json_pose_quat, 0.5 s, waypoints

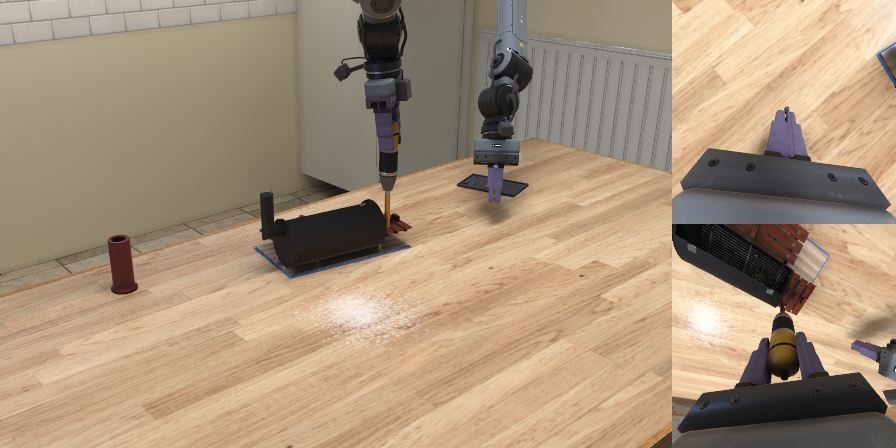R 392 -191 229, 9 6 -99, -50 86 1, 35. L 433 81 61, 31 -34 -89, -77 -63 -2, 2. Base. Camera 1435 -1183 647, -71 59 -38, 64 77 -1
{"right": {"position": [0.392, -0.191, 0.229], "rotation": [0.053, -0.261, 0.964, 0.018], "gripper": 0.035}, "left": {"position": [0.433, 0.081, 0.061], "rotation": [0.091, 0.877, -0.419, 0.217], "gripper": 0.002}, "base": [0.000, 0.000, 0.000]}

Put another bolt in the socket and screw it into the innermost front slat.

{"right": {"position": [0.392, -0.191, 0.227], "rotation": [0.055, -0.262, 0.963, 0.016], "gripper": 0.000}, "left": {"position": [0.469, 0.015, 0.071], "rotation": [0.179, 0.815, -0.380, 0.399], "gripper": 0.000}}
